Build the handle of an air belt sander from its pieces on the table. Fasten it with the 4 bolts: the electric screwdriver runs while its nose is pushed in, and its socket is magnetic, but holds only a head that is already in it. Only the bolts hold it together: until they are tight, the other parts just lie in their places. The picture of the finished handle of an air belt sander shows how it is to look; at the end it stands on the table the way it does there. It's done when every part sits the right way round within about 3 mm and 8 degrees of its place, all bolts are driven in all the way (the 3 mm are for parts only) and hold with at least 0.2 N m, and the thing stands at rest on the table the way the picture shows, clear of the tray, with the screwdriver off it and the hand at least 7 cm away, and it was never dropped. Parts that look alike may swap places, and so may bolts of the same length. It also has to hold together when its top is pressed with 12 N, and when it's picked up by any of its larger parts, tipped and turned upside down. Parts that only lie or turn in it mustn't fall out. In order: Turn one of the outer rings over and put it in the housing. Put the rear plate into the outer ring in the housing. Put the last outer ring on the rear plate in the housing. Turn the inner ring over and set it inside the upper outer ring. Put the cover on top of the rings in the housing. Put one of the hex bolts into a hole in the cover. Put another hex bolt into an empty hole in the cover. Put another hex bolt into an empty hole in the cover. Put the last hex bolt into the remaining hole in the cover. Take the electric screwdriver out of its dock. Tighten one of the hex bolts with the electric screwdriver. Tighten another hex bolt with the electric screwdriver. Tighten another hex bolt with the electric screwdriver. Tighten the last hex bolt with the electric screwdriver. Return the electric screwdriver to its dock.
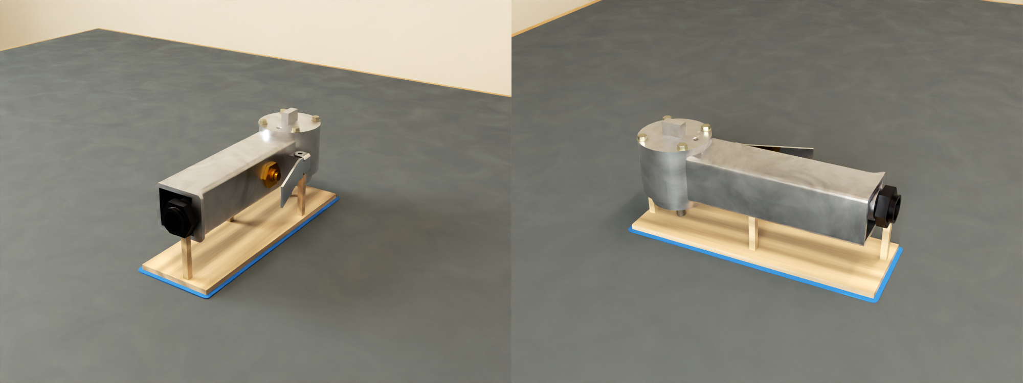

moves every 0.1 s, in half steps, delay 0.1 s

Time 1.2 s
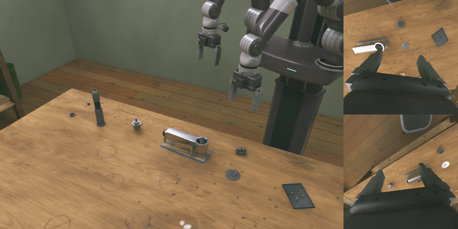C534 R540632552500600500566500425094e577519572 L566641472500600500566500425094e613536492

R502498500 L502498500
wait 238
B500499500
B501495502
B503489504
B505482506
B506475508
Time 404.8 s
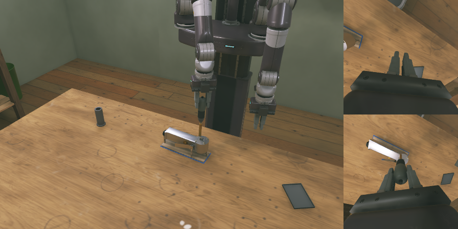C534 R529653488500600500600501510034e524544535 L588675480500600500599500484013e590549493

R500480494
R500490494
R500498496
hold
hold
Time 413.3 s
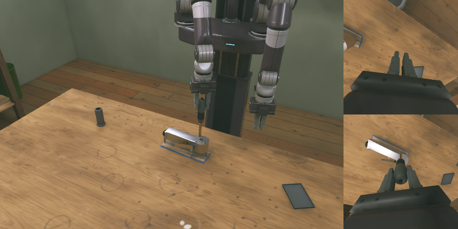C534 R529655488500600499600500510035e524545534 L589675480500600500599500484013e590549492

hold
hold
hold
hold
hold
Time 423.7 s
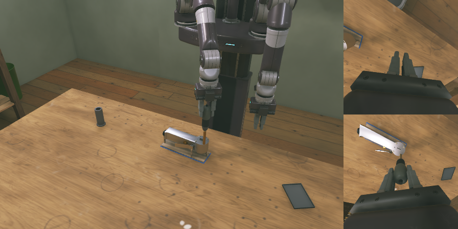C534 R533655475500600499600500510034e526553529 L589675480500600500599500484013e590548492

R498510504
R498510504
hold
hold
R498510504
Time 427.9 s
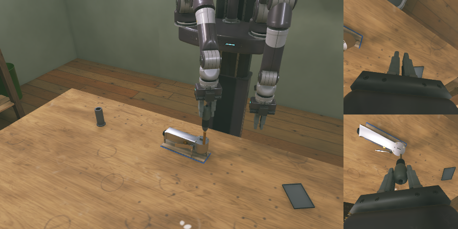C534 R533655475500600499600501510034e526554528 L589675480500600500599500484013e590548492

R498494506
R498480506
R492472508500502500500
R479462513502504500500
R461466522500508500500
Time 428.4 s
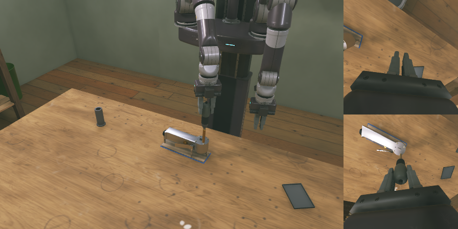C534 R531651475500600499600500509034e526550530 L589675480500600500599500484013e590548492

R440476533500514500500
R424486542500518500500
R412494547502520500500
R408498547502522500500
R408498549500524502500
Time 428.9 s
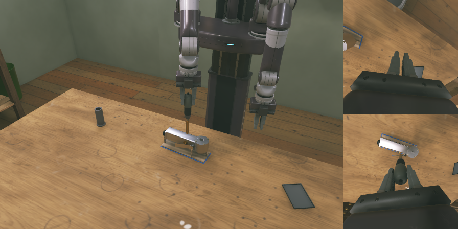C534 R512647485500600499600500493034e515540535 L588675480500600500599500484013e590548492

R409496551500524502500
R407496553502526500500
R407494551502528500500
R406494549500528502500
R404496549500528502500
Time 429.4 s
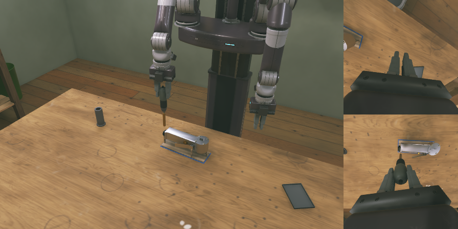C534 R486646499500600499595500469034e501535541 L588675480500600500599500484013e590548492

R408496549500528500500
R409496551500528500500
R407494551500528502500
R408494549502528502500
R406496547502530500500
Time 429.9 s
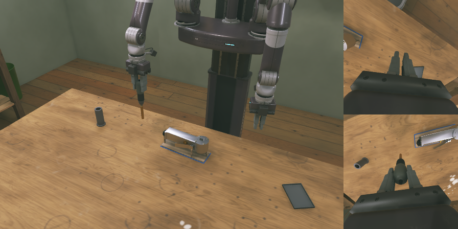C534 R463646511500600499585500447034e486534549 L588675480500600500599500484013e590548492

R406498545500530502500
R404496547500526502500
R404496549500526502500
R404496549500526502500
R406496547500526502500
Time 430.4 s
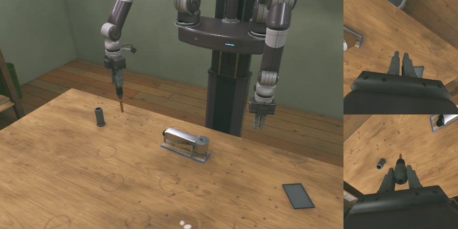C534 R435645525500600500566500425034e471536557 L588675480500600500599500484013e590548492

R408496547500524502500
R410496545500522502500
R414498543500520500500
R426502540500518500500
R446508531500514502500
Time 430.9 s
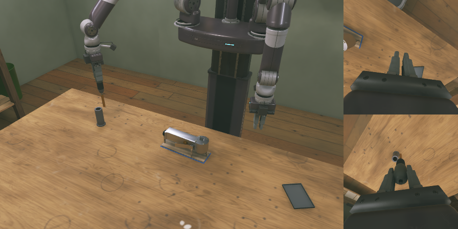C534 R410646538500600500549500413034e458544565 L588675480500600500599500484013e590548492

R465510522500508504500
R485508511500504502500
R496504504
hold
hold
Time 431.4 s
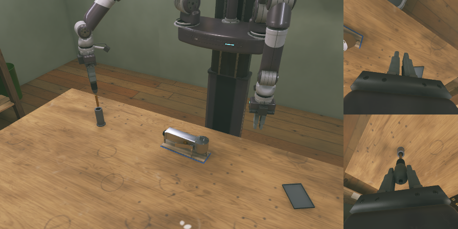C534 R403648542500600500544500410034e453549567 L588675480500600500599500484013e590548492

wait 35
R502500500
R502504502
R504514502
R504524502
R502532502
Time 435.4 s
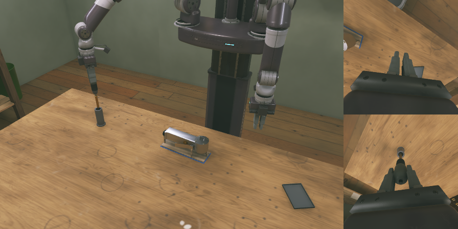C534 R403651542500600500544500410034e452551567 L588675480500600500599500484013e590548492

R500538502
R500542502
R500542502
R502544502
R502544502
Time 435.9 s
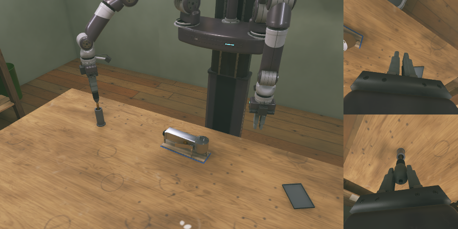C534 R403662542500600500544500410034e450560566 L588675480500600500599500484013e590548492

R502536502
R502526502
R504518502
R502512502
R502506502
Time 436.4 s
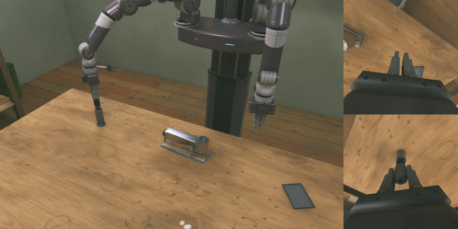C534 R402672542500600500544500410034e449569566 L588675480500600500599500484013e590548492

R502502502
hold
hold
hold
hold
R502498504500500500514
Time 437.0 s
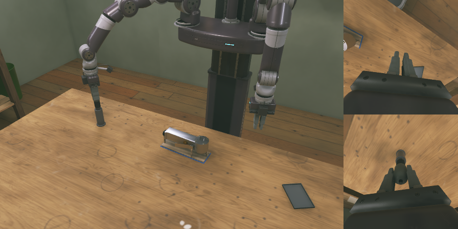C534 R403674542500600499544500410034e449570566 L588675480500600500599500484013e590548492

hold
hold
hold
hold
R502492500
R502484500
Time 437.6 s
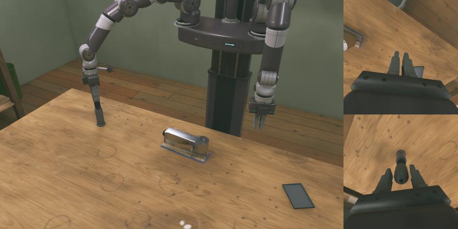C534 R403674542500600500544500410048e449570566 L588675480500600500599500484013e590548492

R504468500
R504452500
R504442502
R504440504
R502452504
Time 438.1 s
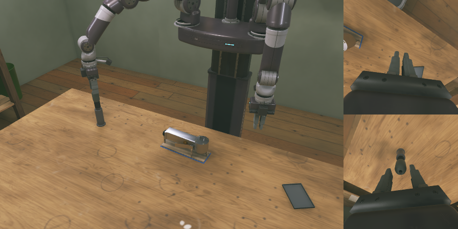C534 R403663542499600499544500410048e450562566 L588675480500600500599500484013e590548492

R502468502
R502482500
hold
hold
R502496502
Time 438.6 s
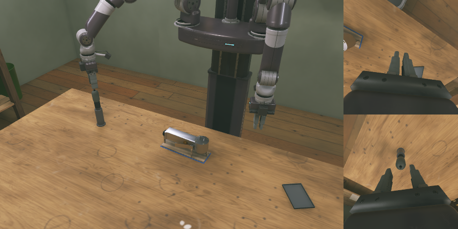C534 R403657542500600500544500410048e451556567 L588675480500600500599500484013e590548492

hold
hold
hold
hold
hold
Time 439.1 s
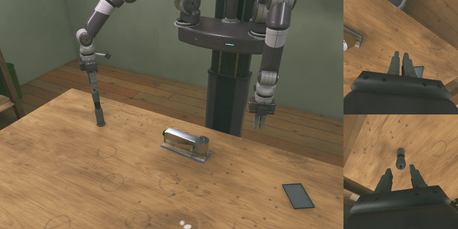C534 R403657542500600500544500410048e451555567 L588675480500600500599500484013e590548492

hold
hold
hold
hold
hold
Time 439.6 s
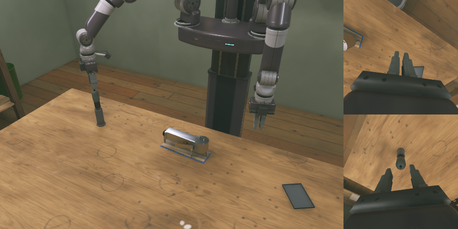C534 R403657542500600500544500410048e451555567 L588675480500600500599500484013e590548492

done
